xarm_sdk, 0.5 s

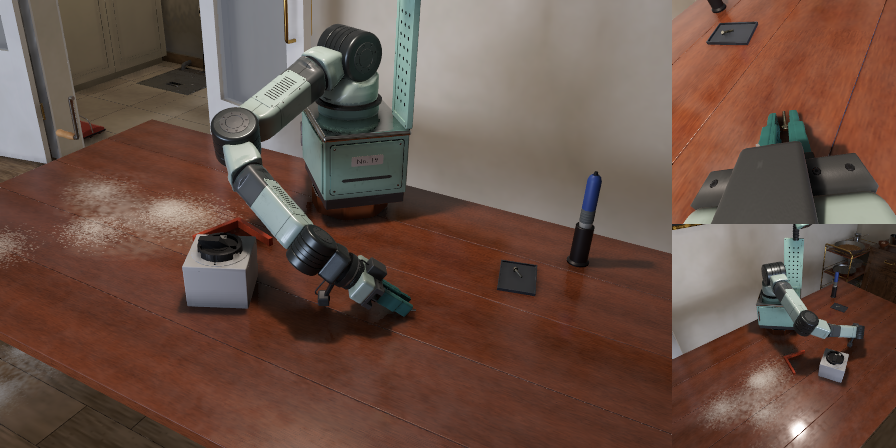R 19 479 18, -79 13 -59, 17 98 -1, 17. Camera 419 1519 820, -21 -85 -49, -97 24 1
arm.set_servo_cartesian([19.1, 479.5, 18.5, -179.2, -53.6, 169.3])
arm.set_gripper_position(150)

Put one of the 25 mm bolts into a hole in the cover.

arm.set_servo_cartesian([20.1, 479.5, 25.5, -178.4, -53.5, 168.2])
arm.set_gripper_position(0)
